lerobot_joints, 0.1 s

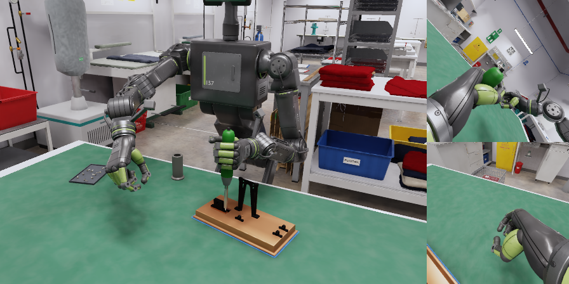R joints 74 -1 -60 37 65 -51 36, 688 76 155, -10 51 -86, 99 10 -6, 4, tips 18 33 106, 18 61 108, 7 43 74, -10 40 66, -21 39 60. L joints 3 15 -2 113 42 -18 63, 545 173 234, 59 -80 9, -79 -60 -14, 0, tips 35 -62 103, 20 -36 71, 5 -35 70, -9 -30 67, -21 -29 65. Torso joints 389. Base. Camera 1270 567 562, -83 -42 -36, -46 89 1
{"right_j1.pos": 74.3, "right_j2.pos": -1.5, "right_j3.pos": -60.4, "right_j4.pos": 37.1, "right_j5.pos": 64.6, "right_j6.pos": -50.7, "right_j7.pos": 35.9, "right_grip.pos": 4, "right_thumb_x.pos": 17.6, "right_thumb_y.pos": 33.0, "right_thumb_z.pos": 106.4, "right_index_x.pos": 18.3, "right_index_y.pos": 60.9, "right_index_z.pos": 108.1, "right_middle_x.pos": 6.6, "right_middle_y.pos": 43.3, "right_middle_z.pos": 74.2, "right_ring_x.pos": -9.9, "right_ring_y.pos": 40.3, "right_ring_z.pos": 65.9, "right_little_x.pos": -21.2, "right_little_y.pos": 38.7, "right_little_z.pos": 59.8, "left_j1.pos": 3.0, "left_j2.pos": 15.0, "left_j3.pos": -2.3, "left_j4.pos": 113.5, "left_j5.pos": 42.3, "left_j6.pos": -17.7, "left_j7.pos": 62.7, "left_grip.pos": 0, "left_thumb_x.pos": 35.4, "left_thumb_y.pos": -62.4, "left_thumb_z.pos": 103.2, "left_index_x.pos": 19.6, "left_index_y.pos": -35.6, "left_index_z.pos": 70.5, "left_middle_x.pos": 5.5, "left_middle_y.pos": -34.6, "left_middle_z.pos": 70.4, "left_ring_x.pos": -8.6, "left_ring_y.pos": -30.3, "left_ring_z.pos": 66.8, "left_little_x.pos": -21.4, "left_little_y.pos": -28.7, "left_little_z.pos": 65.1, "t1.pos": 389.4, "forward.pos": 0.0, "left.pos": 0.0, "turn_left.pos": 0.0}

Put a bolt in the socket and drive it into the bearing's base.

{"right_j1.pos": 74.2, "right_j2.pos": -1.4, "right_j3.pos": -60.4, "right_j4.pos": 37.2, "right_j5.pos": 64.6, "right_j6.pos": -50.7, "right_j7.pos": 35.9, "right_grip.pos": 4, "right_thumb_x.pos": 17.6, "right_thumb_y.pos": 32.9, "right_thumb_z.pos": 107.0, "right_index_x.pos": 18.3, "right_index_y.pos": 60.6, "right_index_z.pos": 108.0, "right_middle_x.pos": 6.6, "right_middle_y.pos": 43.3, "right_middle_z.pos": 74.4, "right_ring_x.pos": -9.9, "right_ring_y.pos": 40.3, "right_ring_z.pos": 66.0, "right_little_x.pos": -21.1, "right_little_y.pos": 38.7, "right_little_z.pos": 60.0, "left_j1.pos": 3.0, "left_j2.pos": 15.2, "left_j3.pos": -2.3, "left_j4.pos": 113.4, "left_j5.pos": 42.3, "left_j6.pos": -17.9, "left_j7.pos": 62.7, "left_grip.pos": 0, "left_thumb_x.pos": 34.0, "left_thumb_y.pos": -65.2, "left_thumb_z.pos": 101.9, "left_index_x.pos": 20.7, "left_index_y.pos": -44.6, "left_index_z.pos": 57.6, "left_middle_x.pos": 4.9, "left_middle_y.pos": -44.7, "left_middle_z.pos": 54.5, "left_ring_x.pos": -9.5, "left_ring_y.pos": -42.3, "left_ring_z.pos": 49.4, "left_little_x.pos": -22.3, "left_little_y.pos": -38.8, "left_little_z.pos": 47.1, "t1.pos": 389.5, "forward.pos": 0.0, "left.pos": -0.1, "turn_left.pos": 0.0}
